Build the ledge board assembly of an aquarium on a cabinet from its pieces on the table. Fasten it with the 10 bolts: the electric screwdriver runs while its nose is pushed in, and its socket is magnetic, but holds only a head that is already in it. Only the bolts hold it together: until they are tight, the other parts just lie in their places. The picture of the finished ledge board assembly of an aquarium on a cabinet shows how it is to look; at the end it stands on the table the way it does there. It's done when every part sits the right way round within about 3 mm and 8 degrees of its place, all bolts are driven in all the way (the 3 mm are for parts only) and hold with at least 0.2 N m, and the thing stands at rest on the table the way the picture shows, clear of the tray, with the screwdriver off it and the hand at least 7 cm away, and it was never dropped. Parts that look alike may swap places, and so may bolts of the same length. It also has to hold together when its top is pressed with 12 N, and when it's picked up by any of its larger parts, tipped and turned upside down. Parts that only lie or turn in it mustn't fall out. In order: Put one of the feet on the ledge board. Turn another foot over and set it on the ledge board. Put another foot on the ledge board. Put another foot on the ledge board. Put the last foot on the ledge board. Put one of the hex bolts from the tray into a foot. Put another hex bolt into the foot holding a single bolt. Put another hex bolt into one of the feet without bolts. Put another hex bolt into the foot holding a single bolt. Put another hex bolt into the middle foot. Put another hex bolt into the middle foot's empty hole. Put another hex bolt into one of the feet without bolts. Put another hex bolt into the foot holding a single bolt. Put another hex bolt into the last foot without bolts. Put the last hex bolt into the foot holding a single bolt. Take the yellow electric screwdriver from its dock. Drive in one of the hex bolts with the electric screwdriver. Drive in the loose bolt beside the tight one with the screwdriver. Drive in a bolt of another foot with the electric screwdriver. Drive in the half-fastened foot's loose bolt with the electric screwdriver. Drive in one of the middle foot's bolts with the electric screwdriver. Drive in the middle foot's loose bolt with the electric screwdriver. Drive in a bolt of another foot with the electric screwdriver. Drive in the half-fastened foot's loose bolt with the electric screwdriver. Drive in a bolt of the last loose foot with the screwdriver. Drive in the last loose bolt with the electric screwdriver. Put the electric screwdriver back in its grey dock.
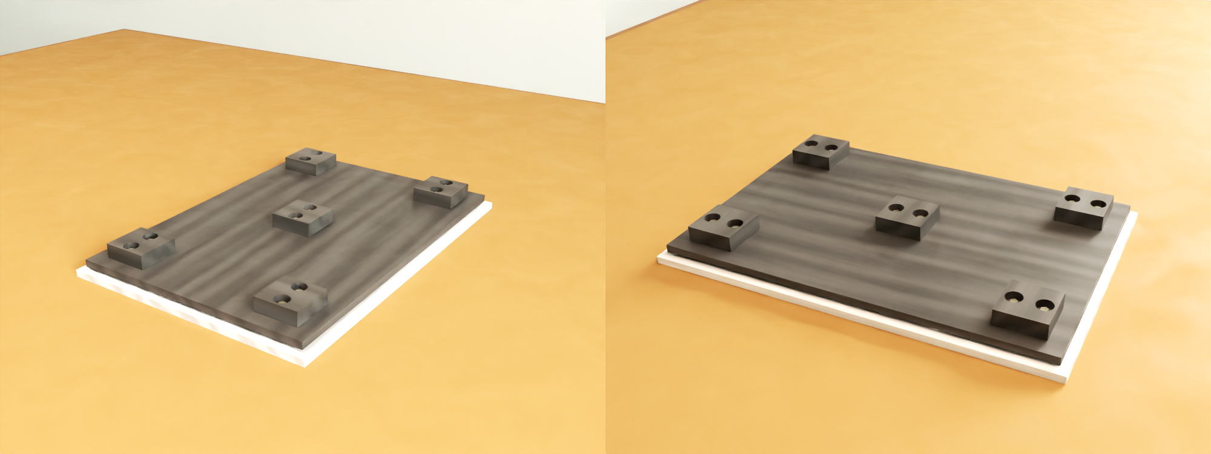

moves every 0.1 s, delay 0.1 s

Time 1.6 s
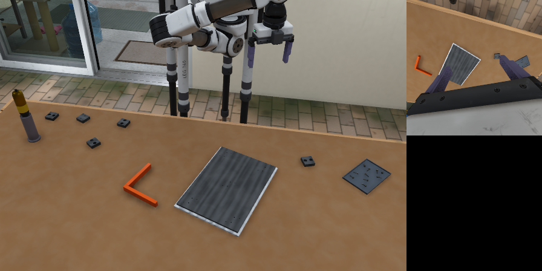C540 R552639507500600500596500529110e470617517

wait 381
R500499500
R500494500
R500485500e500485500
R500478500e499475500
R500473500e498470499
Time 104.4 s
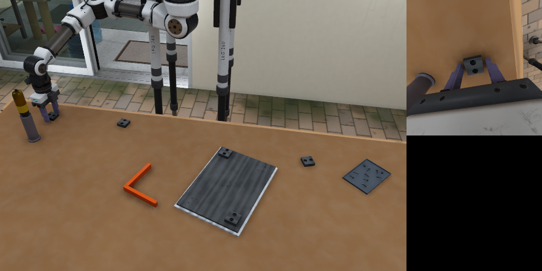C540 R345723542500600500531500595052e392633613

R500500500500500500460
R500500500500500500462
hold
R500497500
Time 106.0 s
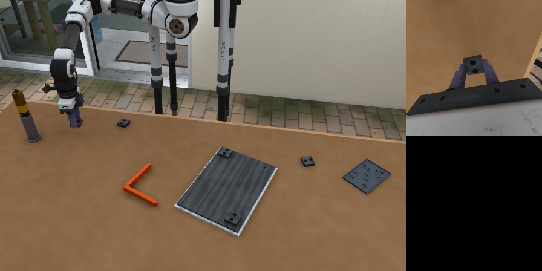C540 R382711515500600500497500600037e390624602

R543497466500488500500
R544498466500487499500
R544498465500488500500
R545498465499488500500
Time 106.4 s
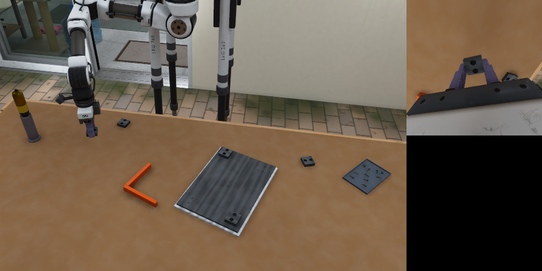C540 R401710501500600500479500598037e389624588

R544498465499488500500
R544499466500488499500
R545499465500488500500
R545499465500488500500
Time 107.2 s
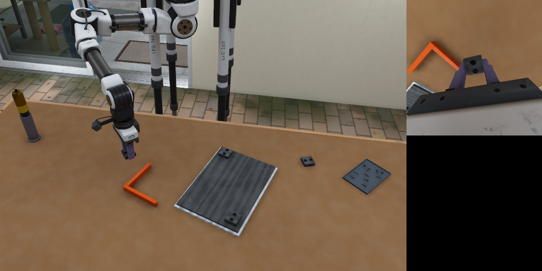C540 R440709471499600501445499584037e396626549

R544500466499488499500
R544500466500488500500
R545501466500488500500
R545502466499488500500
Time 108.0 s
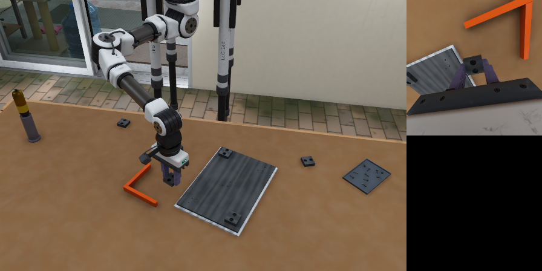C540 R479711443500600500419500559037e422632514

R534509474500491500500
R523511481500493500500
R512511489
R504510496499499500500
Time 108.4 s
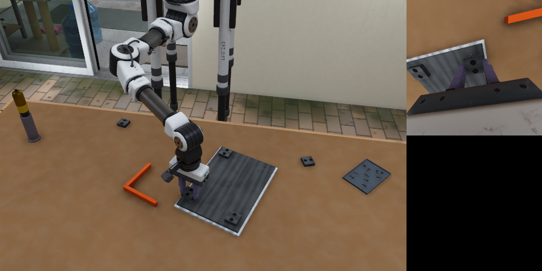C540 R491715433500600501413500549037e438637504

R500508499
R499505500
R499503500
R500502500
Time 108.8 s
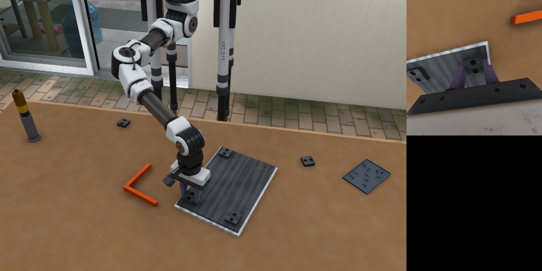C540 R492718433500600500413500549037e439639503

hold
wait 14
R500501500
R499502499
R499502499
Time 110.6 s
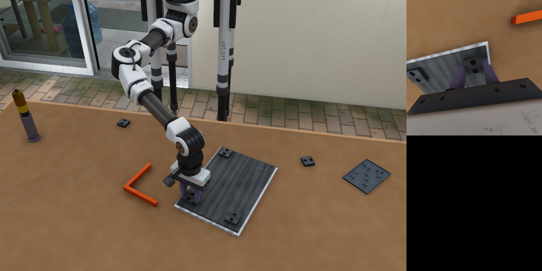C540 R492718433500600500413500549037e439639503

R500502500
hold
R500502500
R500502500
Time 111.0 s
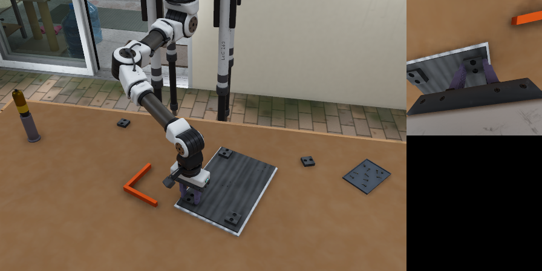C540 R492719432500600500413500549037e439640503

R500502500
hold
R500502500
hold
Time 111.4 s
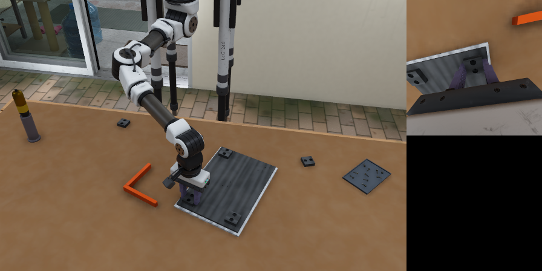C540 R492719432500600500413500549037e439640503

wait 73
R500501500500500500515
hold
hold
hold
hold
hold
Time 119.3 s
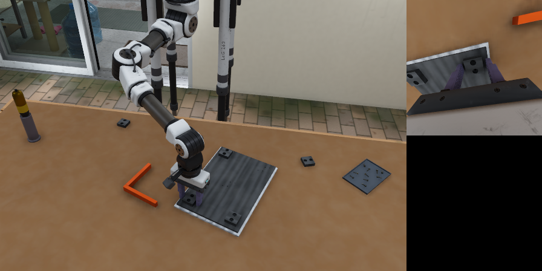C540 R492720432500600500413500549052e439640503

hold
R500496500
R500490500
R495484507500503500500
R489481516500507500500e479490511
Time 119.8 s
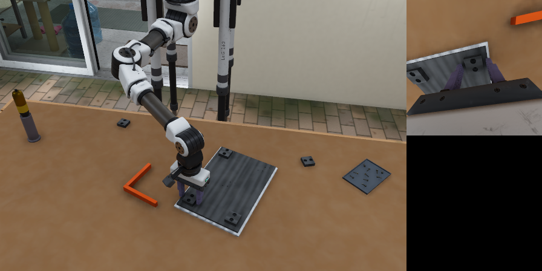C540 R492717433500600500413500549052e439639503

R480483527500511500500
R474489538500515500500
R469494544500518500500
R468496546501519500500
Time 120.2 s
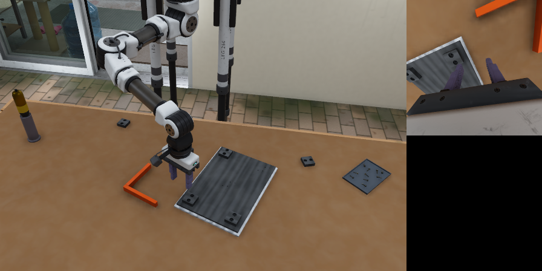C540 R482711446500600499423500564052e426634511

R468497546501519500500
R468498546501519500500
R468499546501519500500
R468500546501519500500
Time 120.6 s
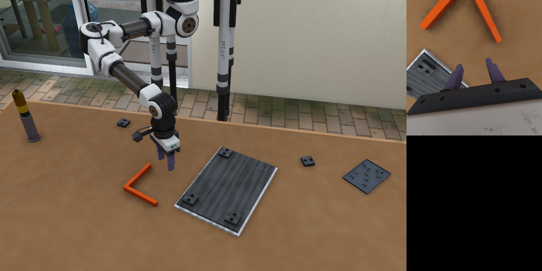C540 R469710465500600499444500583052e410629526

R468501546501519500500
R469501546501519500500
R469501545501519500500
R468502545501518500500
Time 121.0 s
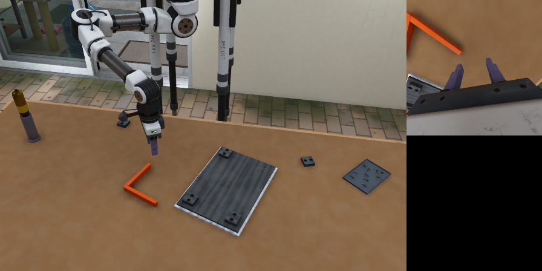C540 R455710484500600500469500595052e398626545

R468503545500518500500
R468503545500519500500
R469503546501519500500
R470504546501518500500
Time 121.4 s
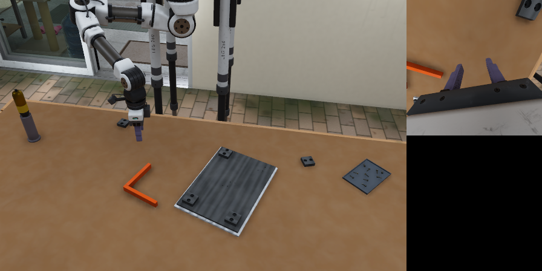C540 R441711503500600499496500600052e390622568

R469505545501518500500
R469507545500519500500
R471510542500518500500
R473512538501516500500e509503550
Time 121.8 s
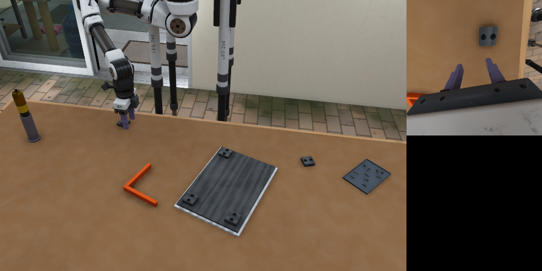C540 R428713522500600500524500597052e390620594

R481516528501511500500
R489521517500506500500
R496519507500503500500
R499513502
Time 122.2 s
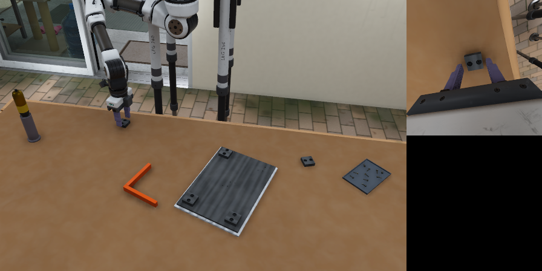C540 R421721533500600500537500593052e392623609

R500506500
R500502499
hold
R500500500
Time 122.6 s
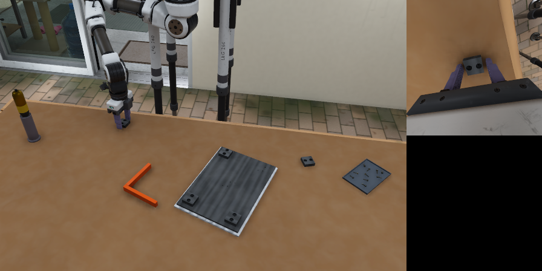C540 R421723533500600500538500593052e392625609

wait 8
R500500500500500500460
R500500500500500500460
R500500500500500500460
hold
R500500500500500500462
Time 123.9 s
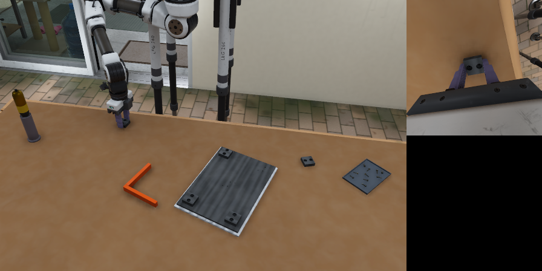C540 R421723533500600500538500593037e392625609

hold
hold
R500495500
R501489499500499500500
R508483493500493500500
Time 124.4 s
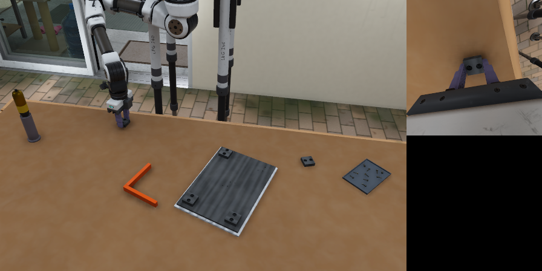C540 R421722533500600500538500593037e392625609

R517481485500485500500
R528483476500475500500
R537486470500468500500
R541489466500465500500
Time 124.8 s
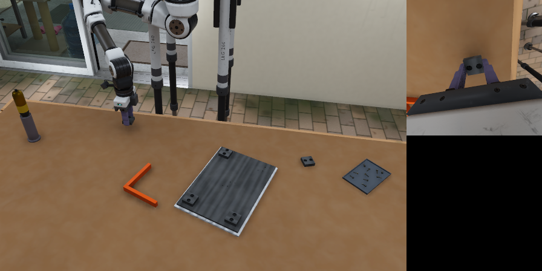C540 R430715525500600500511500599037e391620601

R542492465500464500500
R542494465500464500500
R542495465500464500500
R542495465500463499500
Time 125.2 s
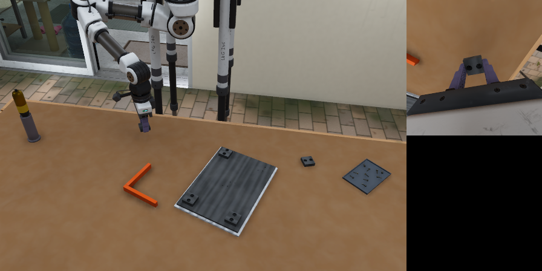C540 R448711510499600500459499591037e390620575

R543496465500463499500
R543497465499464500500
R543498465499464500500
R543498464499463500500
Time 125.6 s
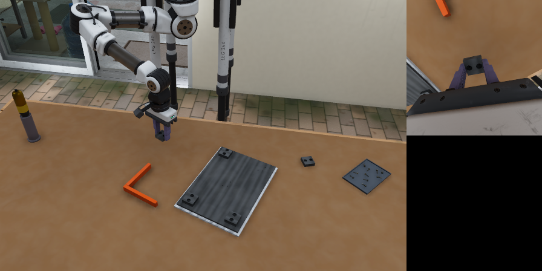C540 R468710494499600500414499551037e399623544

R543498464500463499500
R543498465500464499500
R543499465499464500500
R543500465499463500500
